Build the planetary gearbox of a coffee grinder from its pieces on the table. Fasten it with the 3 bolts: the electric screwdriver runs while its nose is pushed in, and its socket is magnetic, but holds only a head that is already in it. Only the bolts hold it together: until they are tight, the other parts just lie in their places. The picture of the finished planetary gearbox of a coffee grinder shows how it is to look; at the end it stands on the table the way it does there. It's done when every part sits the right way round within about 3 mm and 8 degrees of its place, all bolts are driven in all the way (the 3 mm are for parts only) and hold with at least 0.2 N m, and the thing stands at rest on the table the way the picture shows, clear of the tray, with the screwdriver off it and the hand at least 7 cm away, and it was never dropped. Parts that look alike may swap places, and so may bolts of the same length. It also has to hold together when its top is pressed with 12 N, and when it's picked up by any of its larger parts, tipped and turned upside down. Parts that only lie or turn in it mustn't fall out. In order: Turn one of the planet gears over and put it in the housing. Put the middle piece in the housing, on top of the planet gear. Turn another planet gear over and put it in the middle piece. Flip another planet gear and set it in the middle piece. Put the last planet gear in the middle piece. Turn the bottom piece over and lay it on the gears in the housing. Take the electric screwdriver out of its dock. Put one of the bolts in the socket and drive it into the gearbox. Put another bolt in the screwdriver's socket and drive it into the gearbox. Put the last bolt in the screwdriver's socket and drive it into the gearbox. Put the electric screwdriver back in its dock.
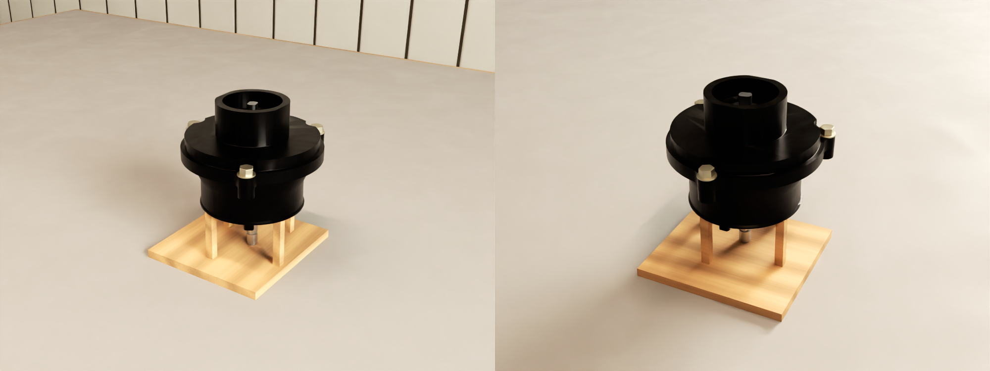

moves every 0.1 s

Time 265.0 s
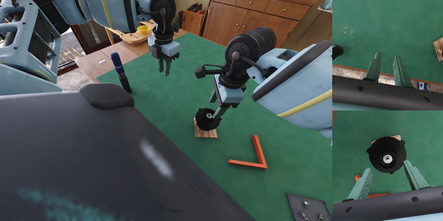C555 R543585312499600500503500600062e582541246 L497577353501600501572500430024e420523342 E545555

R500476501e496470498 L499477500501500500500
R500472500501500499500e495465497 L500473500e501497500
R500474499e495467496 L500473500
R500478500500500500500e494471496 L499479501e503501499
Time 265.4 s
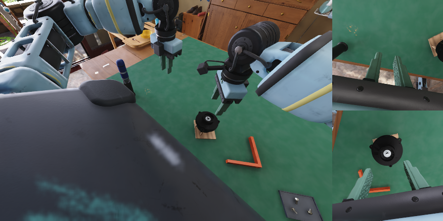C555 R545583315500600501503499600062e583537248 L499576356501600502572501430024e423532345 E545555

R500486500499500501500e494479497 L500485500e505508499
R500496500 L500497500499500501500e505514499
R500502500 L500502500
hold
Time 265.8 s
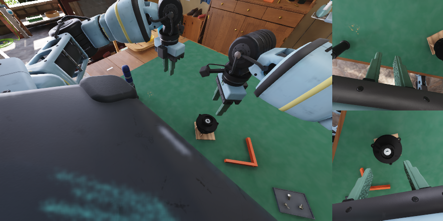C555 R548588317499600500503501600062e584539249 L502581358500600501572501430024e427543347 E545555

R500499500500500500500 L500499500
hold
R500499500
hold
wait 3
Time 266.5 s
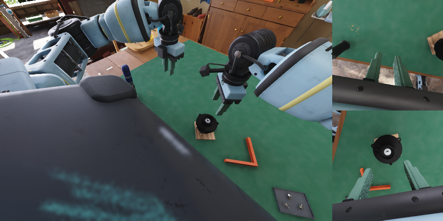C555 R548588317499600499503501600062e584539249 L502581358500600501572501430024e427543347 E545555

R501500499 L499500500
R504502496500499500500 L495500502500503500500
R509504490500497500500 L488500504500507500500
R516507483500494500500 L479500506499512499500
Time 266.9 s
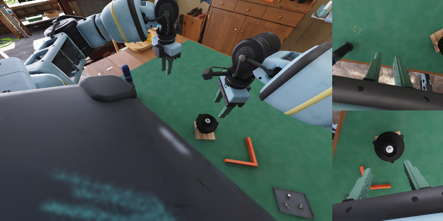C555 R550589314499600500500500600062e586539247 L498581359500600501566500425024e425543346 E545555

R522509477500492500500 L470500508499517499536
R528511472500491500500 L462500511500521499500
R532513468500490500460 L457500513500524498500
R533513467499489500460 L456501514500525498500
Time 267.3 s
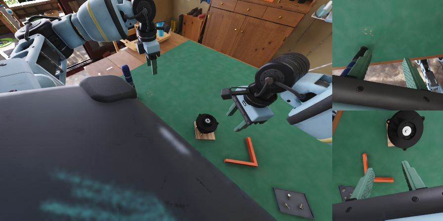C555 R563595302499600500485500599048e599543236 L481581364503600500538499408060e410541341 E545555

R534513467499489500460 L456501515500525498500
R535514467500489500474 L457499515500525498500
R536516467500489500500 L457499514501525499500
R535515467499490500500 L458500513501524498500
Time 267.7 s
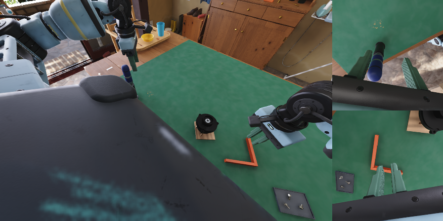C555 R579601288499600500469500595014e611546219 L462581370505600499501499400060e395538331 E545555

R533515467499490500500 L461500511501522498500
R532514467499489500500 L469500509501518499500
R532514467500489500500 L478500507500513500500
R532514468500489500500 L489500504500507500500
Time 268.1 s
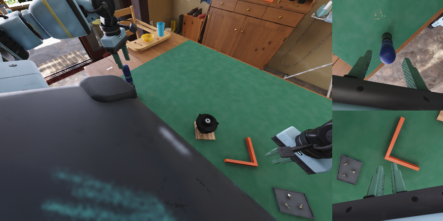C555 R594607273499600500453499588014e618549202 L449581373507600498478500403060e388536324 E545555

R532515467499489500500 L495500502
R533515466499489500500 L499500501
R533515466500490500500 L500500501500500500500
R533514467500490500500
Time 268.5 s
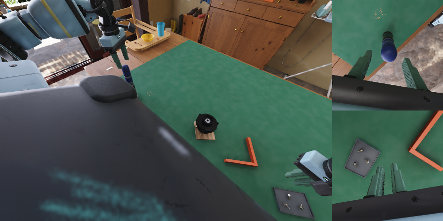C555 R608614259499600500440500580014e621550185 L449581374507600499477500403060e388536324 E545555

R532513469500490500500
R528512473500491500500e500497473
R522509479500492500500
R515505486500495500500
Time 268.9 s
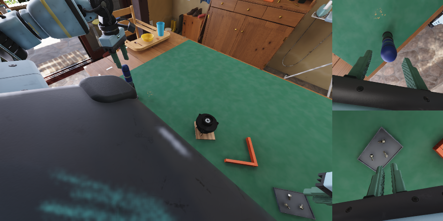C555 R620618248499600500430499571014e621549173 L448580374507600499477500403060e388536324 E545555

R509504491500497500500
R504503496
R501501499
hold
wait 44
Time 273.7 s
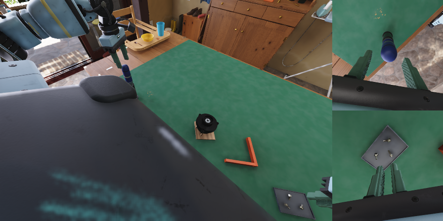C555 R621619246499600500428499570014e621550170 L448580374507600499477500403060e388536324 E545555

R501502499500501500500 L500501499
R504508498500503500500 L501504499
R508517495500507500500 L501511499
R513527491500511500500 L501519498
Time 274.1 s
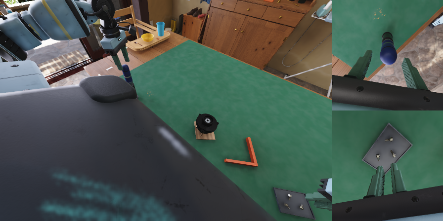C555 R624624245499600500434499575014e621551170 L449584373507600498477500403060e387536324 E545555

R514530490500512500500 L501525498
R511524492500510500500 L501528500
R507516495500507499500 L501527500
R503507498 L501522500
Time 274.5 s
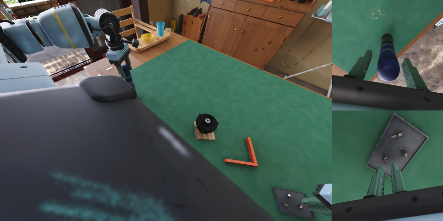C555 R628634242499600500445499583014e620555169 L449596373507600498477500403060e387536324 E545555

L500517500
L500511500
R501500500 L500507499
L500504499
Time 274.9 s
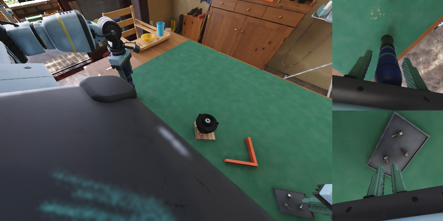C555 R628634242500600500445500583014e620555169 L449600373507600499477500403060e388536324 E545555

R500500500 L500502500
hold
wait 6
L500500500500500500460
L500500500500500500460
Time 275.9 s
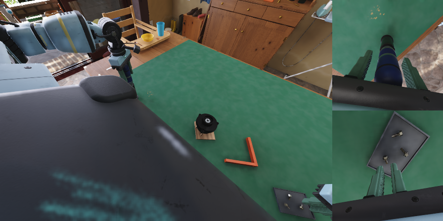C555 R628634242500600500445500583014e620555169 L449600373507600499477500403051e388536324 E545555

L500500500500500500460
L500500500500500500460
L500500500500500500490
L500500500500500500490
L500500500501500500490
hold
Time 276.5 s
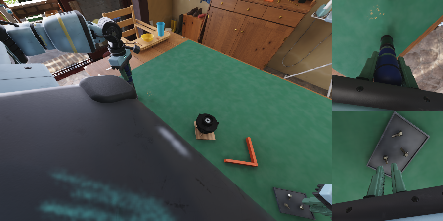C555 R628634242500600500445500583014e620555169 L449600373507600499477500403037e387536324 E545555

hold
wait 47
R500501500500500500496
R500502500 L500499500
R499504500500499500500 L500496500
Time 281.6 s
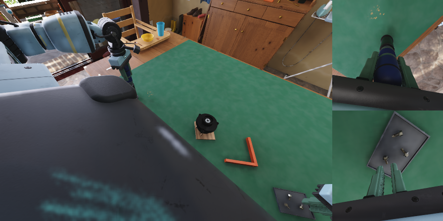C555 R628634242500600500445500583014e620555169 L449600373507600499477501403037e387536324 E545555

R499507500500498500506 L500492500
R499509499 L500488500
R500508499 L500482499
R501505499 L500476499
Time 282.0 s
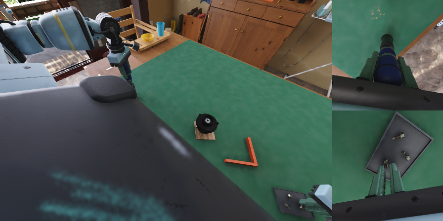C555 R628637242499600500443500582010e620557169 L449596373507600499477501403037e387536323 E545555

L500472500
R500501500 L500470500
L501469500
L501468500
